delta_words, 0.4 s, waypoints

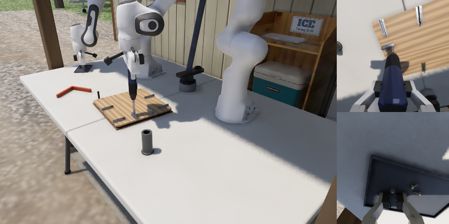R -610 572 1727, 0 100 0, 35 0 -94, 11. L -154 370 1004, -1 100 0, -30 -1 95, 33. Camera 587, 0 48 88, 100 0 0

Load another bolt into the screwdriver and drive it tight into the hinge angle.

R right 0 cw 1 L right 2 down 6 cw 1 close 33
